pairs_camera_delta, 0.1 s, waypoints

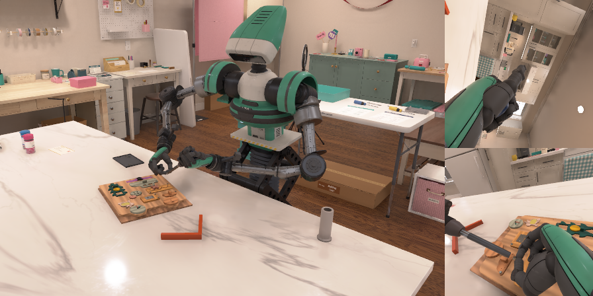R -223 110 1576, 46 81 -35, -75 14 -65, 0, tips 18 39 106, 20 52 107, 7 45 65, -10 42 58, -21 41 53. L -143 -20 1413, -62 -75 -22, 45 -57 68, 0, tips 64 -96 79, 22 -37 73, 5 -36 74, -11 -29 66, -28 -38 71. Base. Camera 713, 2 -94 -34

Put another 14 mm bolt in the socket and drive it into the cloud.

R: position x=+0 y=+0 z=+0 thumb thumb_x=+0 thumb_y=+2 thumb_z=-1 index index_x=+0 index_y=-3 index_z=-2 middle middle_x=+0 middle_y=+0 middle_z=+0 ring ring_x=+0 ring_y=+0 ring_z=+0 little little_x=+1 little_y=-1 little_z=+0 | L: position x=+0 y=-1 z=+0 rotation rx=-0.1 ry=+0.0 rz=+0.4 thumb thumb_x=-1 thumb_y=+0 thumb_z=+0 index index_x=+0 index_y=-1 index_z=-6 middle middle_x=+0 middle_y=-2 middle_z=-5 ring ring_x=+0 ring_y=-2 ring_z=-5 little little_x=+0 little_y=-2 little_z=-2 | base forward=+0 left=+0 turn_left=+0.0
